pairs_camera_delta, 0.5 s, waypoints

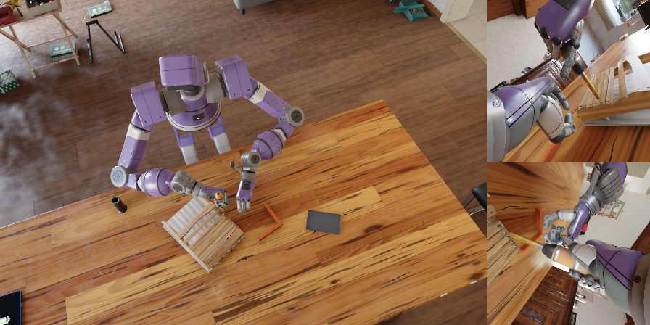R -68 203 1563, 48 86 -15, 86 -44 26, 0, tips 66 96 78, 21 32 75, 5 28 62, -11 28 52. L -7 205 1687, -1 85 52, 19 -51 84, 2, tips 18 -34 106, 18 -60 108, 7 -43 74, -10 -40 66. Base. Camera 2397, -7 -53 -84

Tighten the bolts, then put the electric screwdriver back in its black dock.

R: position x=-1 y=-5 z=-7 rotation rx=+0.2 ry=-0.1 rz=+0.1 thumb thumb_x=-2 thumb_y=+0 thumb_z=+2 index index_x=+0 index_y=+0 index_z=-6 middle middle_x=+1 middle_y=+2 middle_z=-3 ring ring_x=+0 ring_y=+2 ring_z=-2 | L: position x=+0 y=+0 z=+0 grip=-1 thumb thumb_x=+0 thumb_y=+0 thumb_z=+0 index index_x=+0 index_y=+0 index_z=+0 middle middle_x=+0 middle_y=+0 middle_z=+0 ring ring_x=+0 ring_y=+0 ring_z=+0 | base forward=+0 left=+0 turn_left=+0.0
